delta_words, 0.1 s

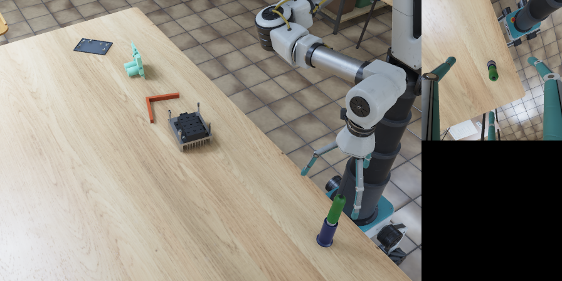R 342 878 702, 3 100 4, 93 -1 -37, 175, tips 0 -96 200, 83 48 200, -83 48 200. Base. Camera 1141, 1 72 69, 100 -1 0

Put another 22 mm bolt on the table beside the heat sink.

R left 25 down 2 away 19 cw 16 close 26t500514503i482489505m518490505 B500500500
